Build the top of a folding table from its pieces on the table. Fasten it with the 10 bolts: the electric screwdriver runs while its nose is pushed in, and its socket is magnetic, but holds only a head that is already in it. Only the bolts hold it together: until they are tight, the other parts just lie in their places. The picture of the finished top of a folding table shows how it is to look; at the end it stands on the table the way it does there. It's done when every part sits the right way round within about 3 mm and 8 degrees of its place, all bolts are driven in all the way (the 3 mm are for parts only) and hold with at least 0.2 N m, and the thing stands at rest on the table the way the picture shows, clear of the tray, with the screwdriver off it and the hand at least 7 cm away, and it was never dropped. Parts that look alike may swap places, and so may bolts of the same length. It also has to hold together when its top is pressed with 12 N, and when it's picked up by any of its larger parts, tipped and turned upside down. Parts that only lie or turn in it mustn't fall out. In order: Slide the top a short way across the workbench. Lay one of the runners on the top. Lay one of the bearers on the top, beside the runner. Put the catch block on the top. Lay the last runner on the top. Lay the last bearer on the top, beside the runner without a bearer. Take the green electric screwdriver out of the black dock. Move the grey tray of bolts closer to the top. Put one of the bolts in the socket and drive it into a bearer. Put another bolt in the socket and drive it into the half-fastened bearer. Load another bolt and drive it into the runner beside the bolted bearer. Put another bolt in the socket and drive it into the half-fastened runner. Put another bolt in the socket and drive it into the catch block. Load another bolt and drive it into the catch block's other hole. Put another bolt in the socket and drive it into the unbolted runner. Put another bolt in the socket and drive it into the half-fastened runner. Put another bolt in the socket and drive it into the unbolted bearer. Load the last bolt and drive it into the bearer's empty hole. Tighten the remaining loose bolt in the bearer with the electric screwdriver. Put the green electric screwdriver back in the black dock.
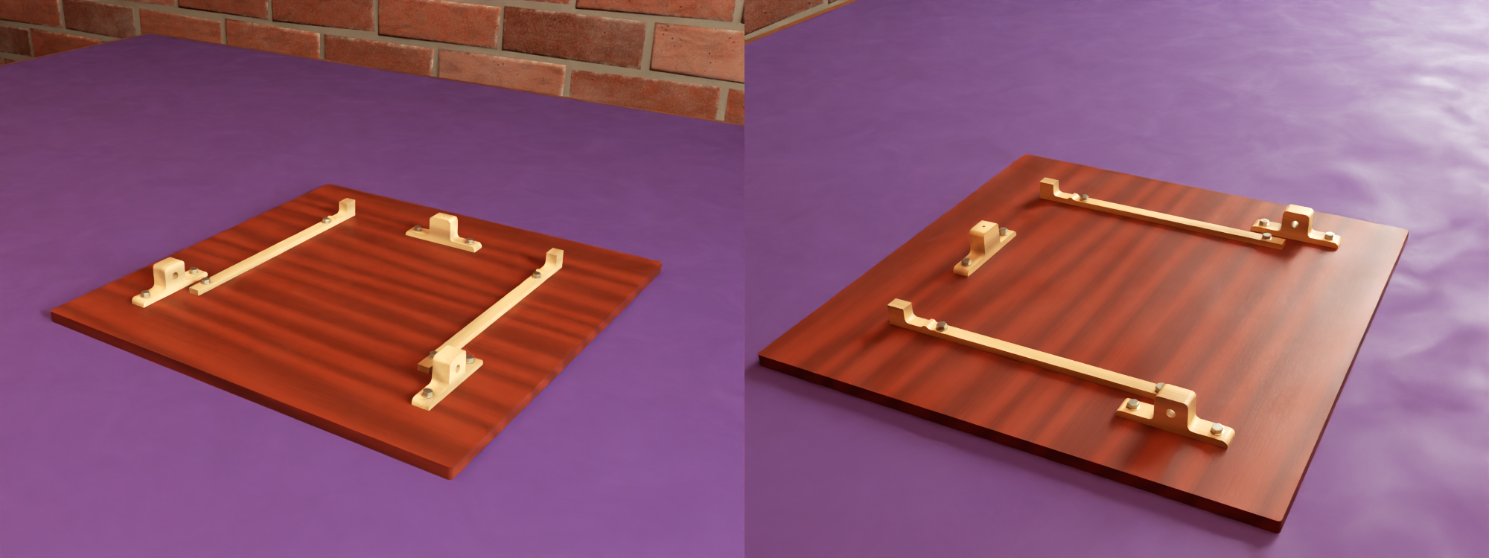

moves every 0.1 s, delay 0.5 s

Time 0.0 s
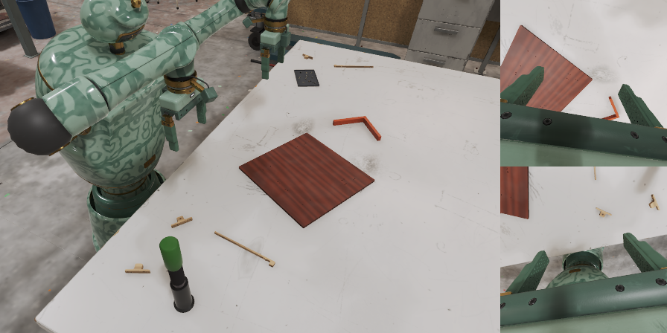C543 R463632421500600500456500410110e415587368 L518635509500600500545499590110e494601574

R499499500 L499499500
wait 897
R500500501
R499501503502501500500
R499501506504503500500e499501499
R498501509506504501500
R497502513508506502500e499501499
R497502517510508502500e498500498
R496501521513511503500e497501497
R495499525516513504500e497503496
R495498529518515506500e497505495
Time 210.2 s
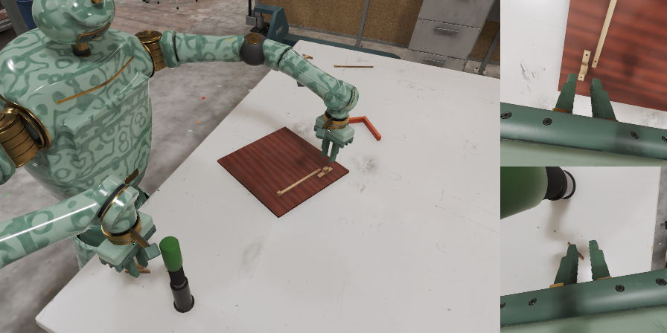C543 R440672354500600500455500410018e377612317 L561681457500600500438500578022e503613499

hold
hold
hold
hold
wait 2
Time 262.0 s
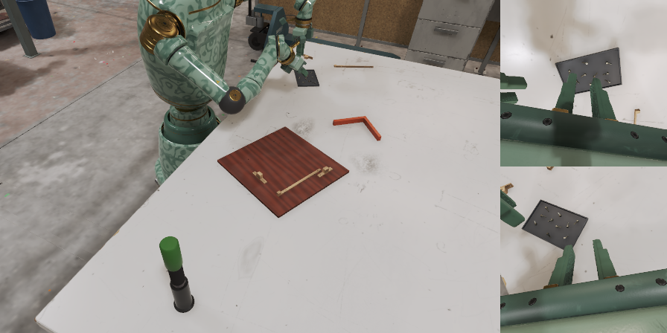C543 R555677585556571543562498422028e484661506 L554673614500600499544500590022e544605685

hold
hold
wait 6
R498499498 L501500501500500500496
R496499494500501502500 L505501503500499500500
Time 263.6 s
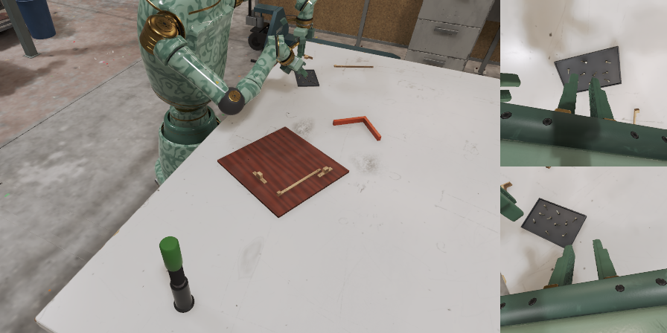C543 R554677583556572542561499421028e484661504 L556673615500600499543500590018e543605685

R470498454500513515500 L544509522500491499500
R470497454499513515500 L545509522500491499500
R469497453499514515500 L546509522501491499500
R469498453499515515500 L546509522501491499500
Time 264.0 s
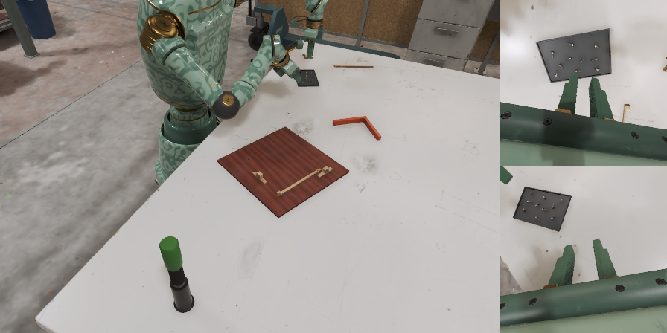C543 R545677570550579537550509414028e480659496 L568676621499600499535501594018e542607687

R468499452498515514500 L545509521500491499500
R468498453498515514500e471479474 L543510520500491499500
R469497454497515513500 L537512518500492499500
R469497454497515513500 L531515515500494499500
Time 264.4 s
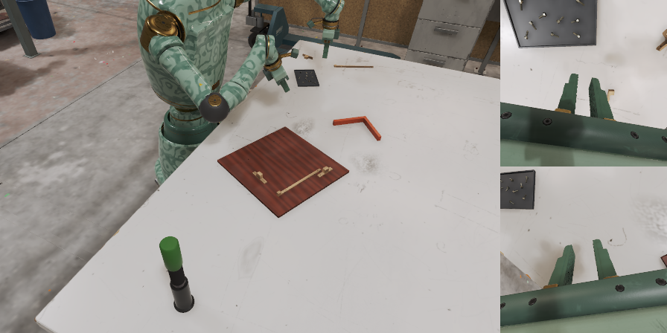C543 R533675551539588529529518406028e472652481 L587680630499600499522501598018e543610686

R469497454496516513500 L522517511500495499500
R469496454496516512500 L514516507
R469496454495516511500 L508513503501499499500
R469497455495516511500 L503509500
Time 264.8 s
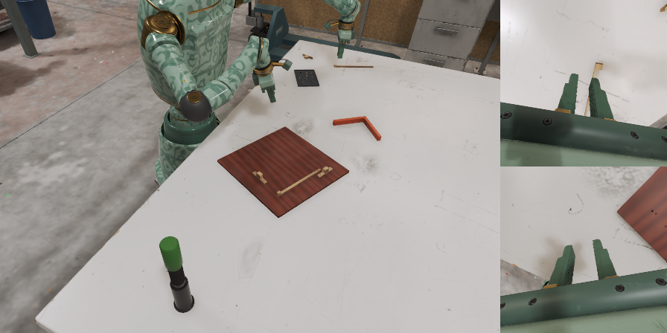C543 R520675531526594520504519402028e461643469 L606685639499600499509501600018e547613680

R472498459495514510500 L501505500
R477498466495512508500
R483497475496509506500
R489498483498506504500
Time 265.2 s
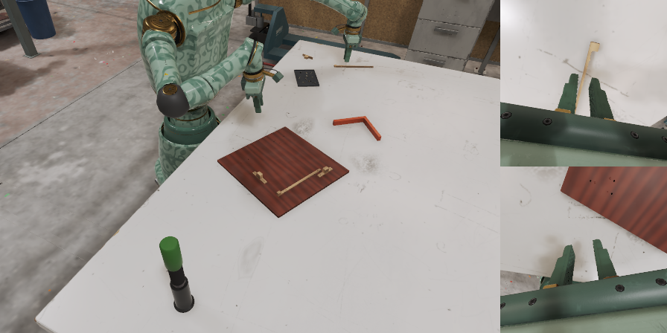C543 R507674511514599510479513403028e447633460 L614692643499600499503501600018e551618673

R494499491499503502500
R497500497499501501500
hold
R500499500
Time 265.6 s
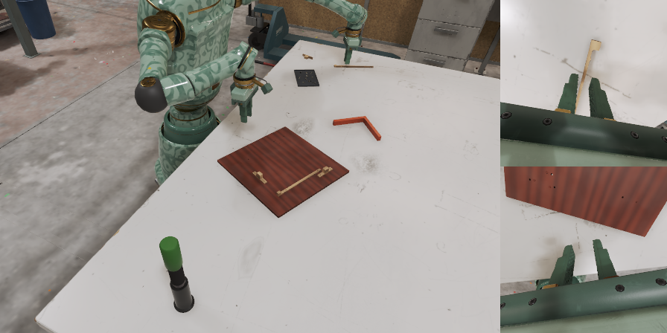C543 R496673496502600502459503409028e435626457 L615694643500600500503500600018e552619672

hold
hold
hold
hold
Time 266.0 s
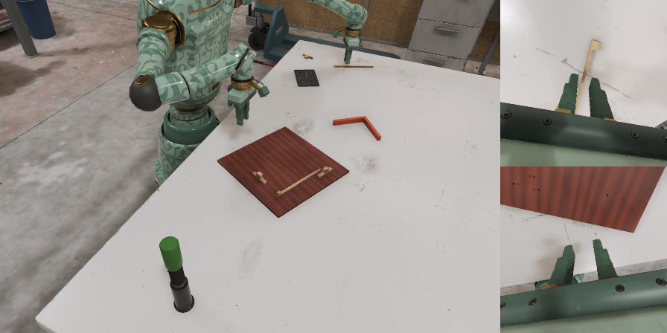C543 R494672492500600500456500410028e432625456 L615694643500600500503500600018e551619672

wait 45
L499500500
L500502500
L500506500
L500509500
L500510501
L500510501499500500500e501502497
L500508500
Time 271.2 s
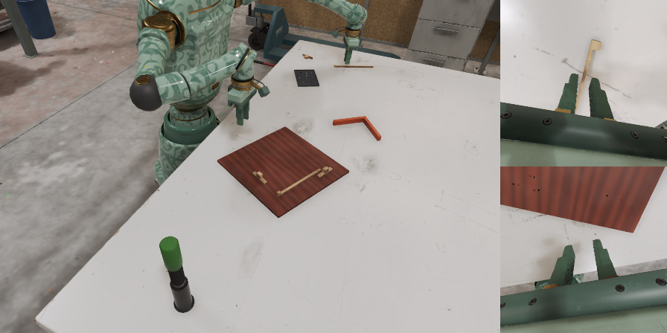C543 R494672492500600500456500410028e432625456 L615694643500600500503500600018e551619672

L500505500
hold
hold
hold
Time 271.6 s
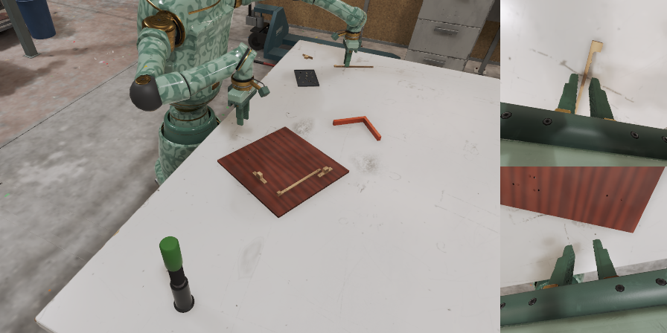C543 R494672492500600500456500410028e432625456 L615698643500600500503500600018e552621671

hold
L500501501500499500482
hold
L499501499500500500500
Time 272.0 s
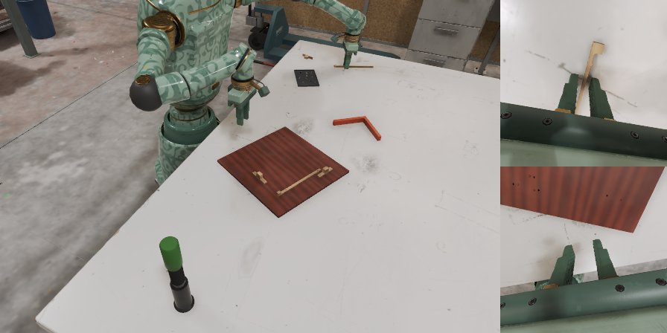C543 R494672492500600500456500410028e432625456 L615700643500600499503501600018e552622670

hold
hold
hold
hold
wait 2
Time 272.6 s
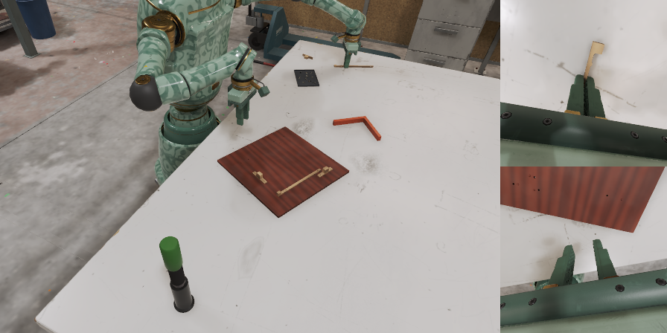C543 R494672492500600500456500410028e432625456 L615700644500600500502500600003e552621670

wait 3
R500500500500500500496
R500499501 L499500499
R501498502501501499500 L499498499
R502497504502502498500 L500493500
R504496506503503497500 L500487501
R505494508504504497500 L498482498500502500500
R507493510504505496500e501504500 L496479495500505501500
R508492511505506495500 L493479489499510502500
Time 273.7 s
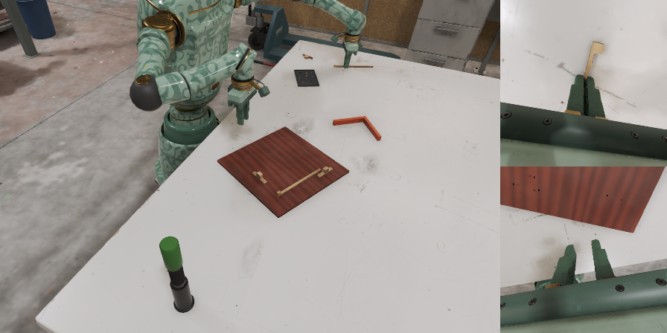C543 R494672492500600500456500410024e432625456 L615700643500600500502500600003e552621670

R508493512506506495500 L490481484498515503500
R508492512506506495500 L486486478497520504500
R508492512506506495500 L483489473497525504500
R508492512506505495500 L482493471496528504500
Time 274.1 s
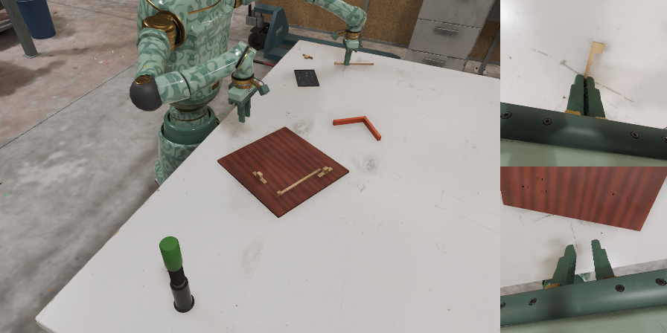C543 R496671494503600504452505412024e432625456 L615696643500600499503501600003e552619671

R508492512506505495500 L481494470495529504500
R508491512506506495500 L480495469494529505500
R508491512506506496500 L480495469494529504500e504499489
R508492512507506496500 L480495469494529504500
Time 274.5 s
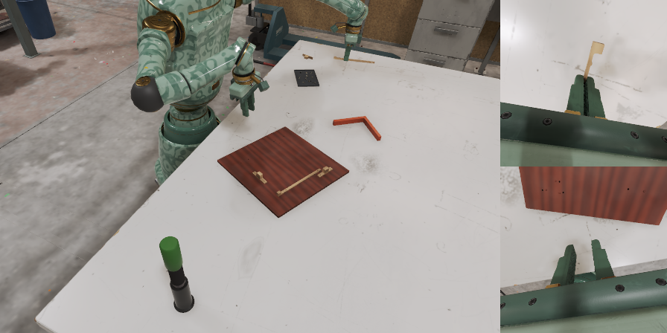C543 R499667499511599511445516418024e432626456 L611688636496600497524504597003e551616672

R508492512507506495500 L481494469493528503500
R507491511507505495500 L481495470492528503500
R508490512507505496500 L480495470491528503500
R508491512507505496500 L480494470491529503500
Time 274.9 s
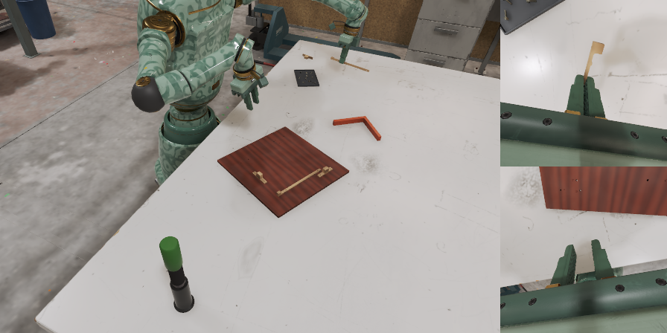C543 R503664504519596519440526425024e433626456 L603685624488599494562512578003e553617669

R508492512507505496500 L480494470491528502500
R508492511507505496500 L480494469490528502500
R508491512507505497500 L480495469489527502500
R508491512508505497500 L480495469488527502500
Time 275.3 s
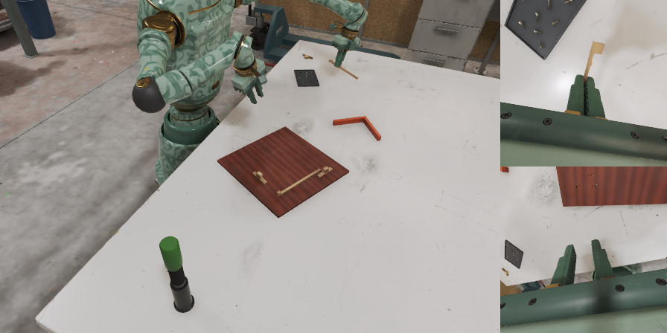C543 R507661509527593526436537433024e433626456 L595683610480598491587522544003e554617664

R508491512508505496500 L481494470488527501500e503503483
R507491512507505496500 L481494470488527501500
R507491511507505496500 L480493469487527501500
R508491511508505497500 L480494469486526501500
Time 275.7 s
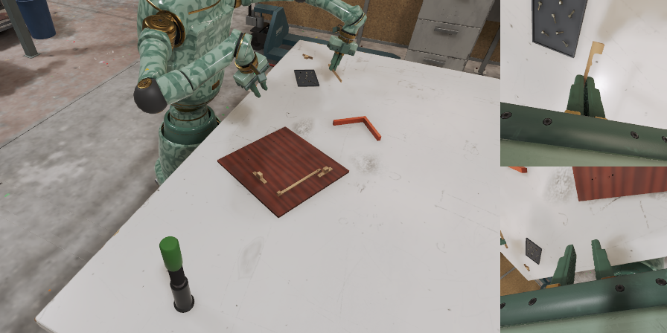C543 R510657514534588533434547442024e434627457 L587681597472595488596528501003e555619658

R508491512508505497500 L481494470486526500500
R508491512508504497500 L482494470485525500500
R507492511507504497500 L481493470485525500500
R506495509506503498500 L481493470484525500500
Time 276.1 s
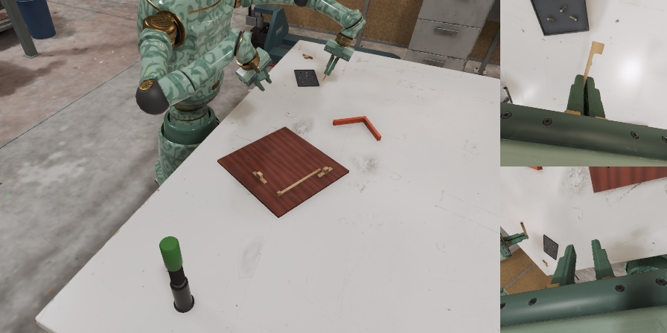C543 R514654519541582539432556453024e435628457 L579679584464592485587527458003e557621651

R506498509505502498500 L480494469484525499500
R506502508 L480494469483524499500
R506505507501501499500 L480494469483524499500
R505506506 L481494469482524499500
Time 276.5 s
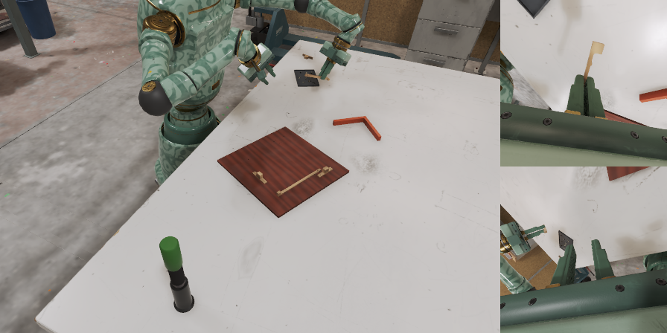C543 R517650524547576545432564465024e437630457 L571676570456588482562515423003e557625643

R505507505 L481493470482523499500
R505507505500500500500 L481493470481523498500e493505475
R505507506 L481494469480523498500
R505507505 L481494469480522498500
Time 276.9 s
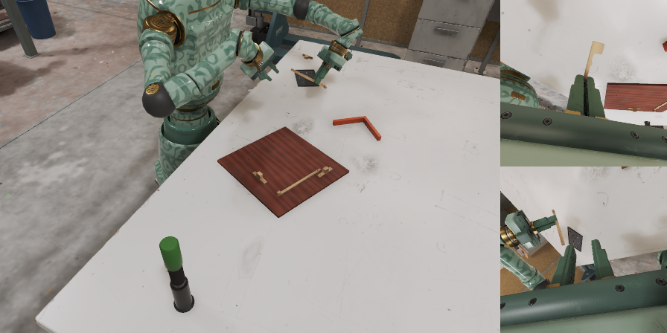C543 R520649528551571549432568471024e439632458 L562674557449584479530494405003e556630633

R504507505 L481494470480521498500
R504505505 L481494470480521497500
R503504504 L481494471480520497500
R502503503 L483495475482517498500
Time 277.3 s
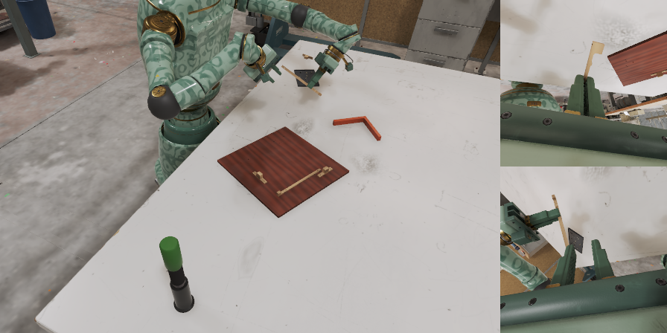C543 R523652530551571549432568472024e442634459 L554671544443578477495468405003e553633622

R501502502 L486495480485513498500
L491496486490509498500
L494497491493506499500
L497499496
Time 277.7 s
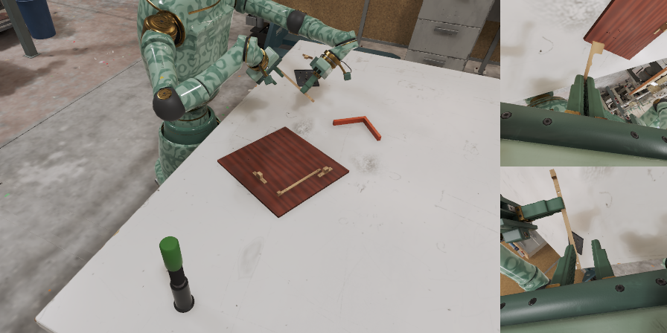C543 R525655532551571549432568472024e444636460 L546669531436573474465443425003e547635609

hold
hold
hold
hold
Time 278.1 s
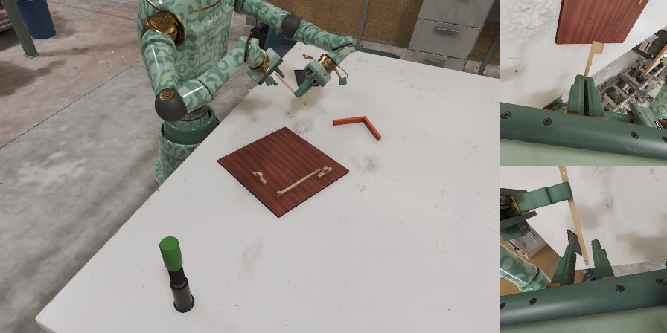C543 R526657533551571549432568472024e445637461 L541667522433569472450430448003e542635600

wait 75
R500500501
R501502502
R503504504
R506507506
R508509508
R507509508
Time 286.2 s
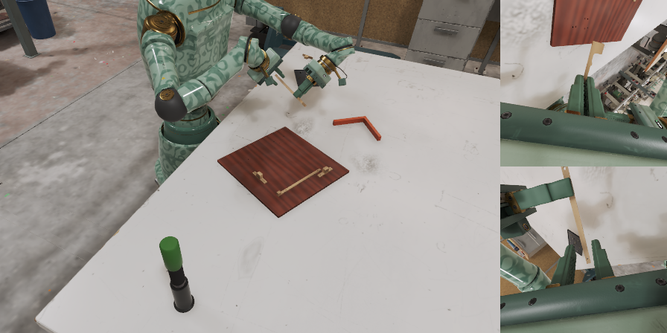C543 R526657533551571549432568472024e445637461 L540667521432568472449429451003e542635599

R506508506
R504506504
R502503502
hold
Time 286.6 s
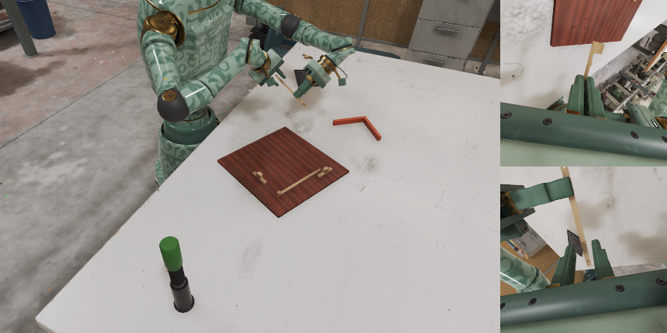C543 R527658534551571549432568472024e447638462 L540667521432568472449429451003e542635599

R500500501
R500500501500500500476
hold
R499499500
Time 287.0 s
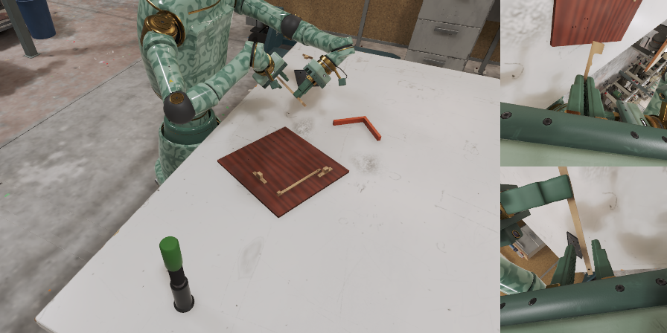C543 R530662537551571549432568472024e450641463 L540667521432568472449429451003e542635599

hold
hold
hold
hold
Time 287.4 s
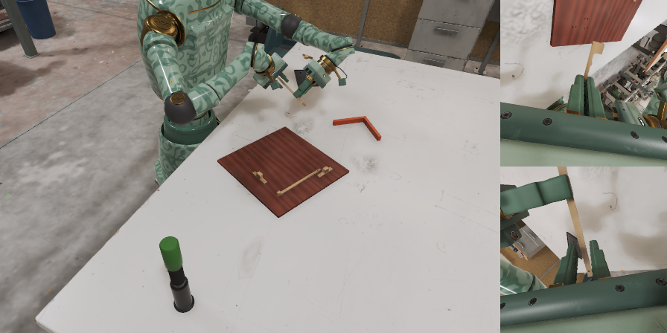C543 R530663537551571549432568472007e451641464 L540667521432568472449429451003e542635599

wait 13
L500499500500500500515
hold
hold
hold
hold
L501498501
L503495502
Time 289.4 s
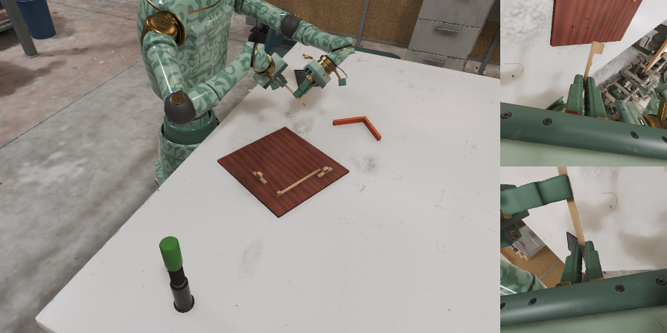C543 R530662537551571549432568472007e450641464 L540667521432568472449429451018e542635599

L507492504
L511489507501499500500
R499498500 L512489511505496500500
R498497499 L511489514508492501500
R496496496498498499500 L509493519513488501500
R496496494495494497500 L506498523517484501500e516498527
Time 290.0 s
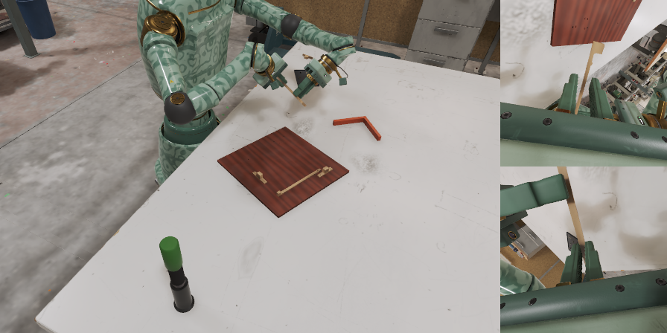C543 R530662537551571549432568472007e450641464 L541666521432568472449429451018e542634599

R495497492492490495500 L504501525519481502500
R495499492489487493500 L502502526520479502500
R496501491486482492500 L502503527521478502500
R497504490483479490500 L502504527520477502500
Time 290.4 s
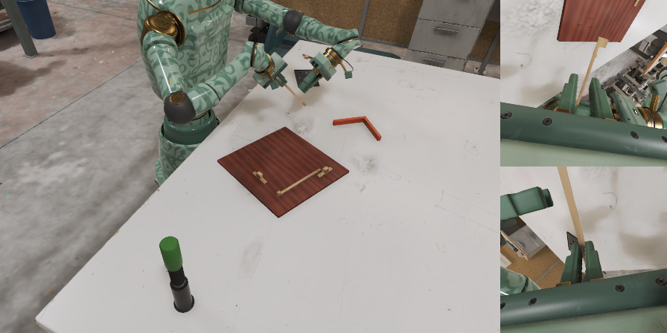C543 R530662537551571549432568472007e450641463 L546662525434569472453432444018e544632602

R498505490482478490500 L502504527520476501500
R497505491482477490500 L502503527519476501500
R497504491483476490500 L502503526519476501500
R497505490483476491500 L502503526518475501500
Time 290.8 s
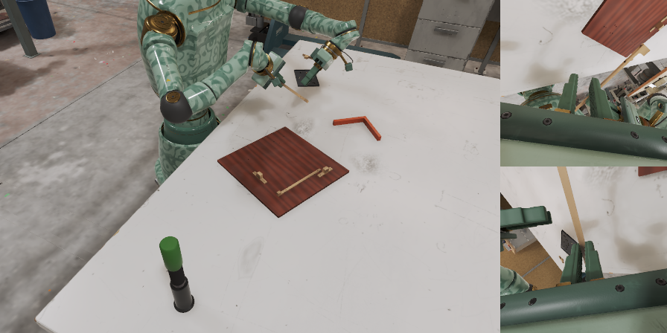C543 R528661534550573548442569456007e448639462 L548662535440575474473450417018e551631615

R498505490483476491500 L502503526518475500500e505483526
R498505490484476491500 L502503527517475500500
R497505490484476491500 L503503526516474500500
R497505490484475492500 L502503526515474500500
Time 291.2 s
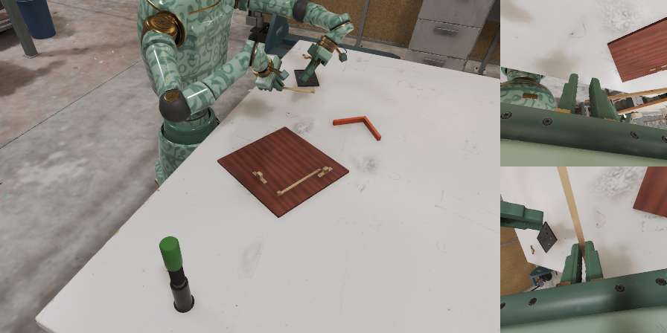C543 R527663529545577544471560425007e448638462 L549664547447582477506477403018e555628628

R497505491484475493500 L502503527515474499500
R498505491485474493500 L502503527515473499500
R498505491486474493500 L502503527514472499500
R497505490486474493500 L502503527513472499500
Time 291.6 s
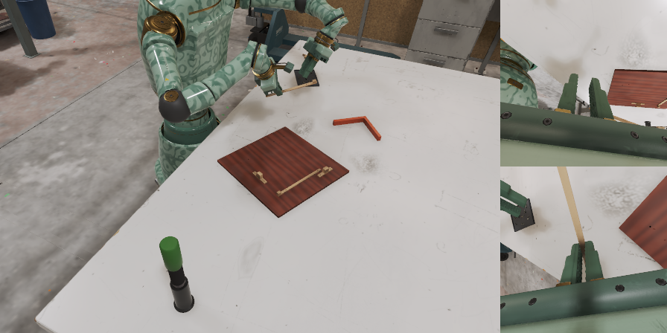C543 R526665525541582540509540409007e447638461 L550665558455587481542502409018e557622639

R497505490486474493500 L502503526512473498500
R497505490486473493500 L502502526512473498500
R497505491487473494500 L502502527511472498500
R497504491487473495500 L502503527511471497500
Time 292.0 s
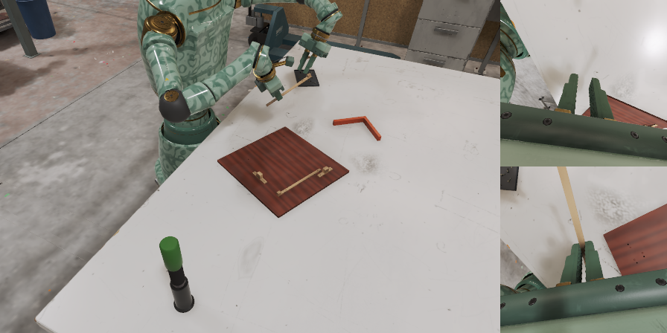C543 R526668521536586536546516413007e448638461 L551667569463592484574518436018e557617649

R497504490487472495500 L502503527510471497500
R497505490488472495500e501505502 L503502526509471497500
R498505490488472495500 L503502526508471497500
R498505490488472495500 L502503527508470496500
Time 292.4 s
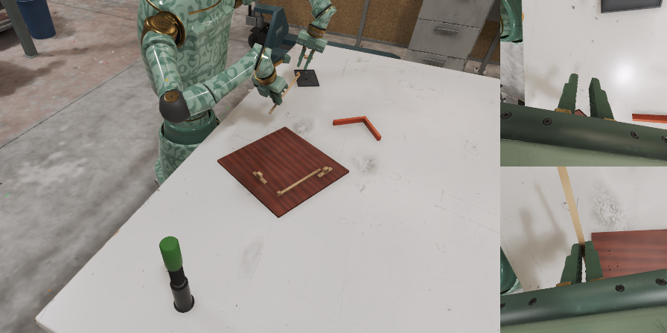C543 R525670517532589531577494437007e448639462 L552668581472595487594524475018e555612659

R497504490489472496500 L502503527507470496500e490490519
R497504490490472497500 L502502526507471496500
R497505490490472497500 L502502526506471495500
R498505490490471497500 L502503525505472495500
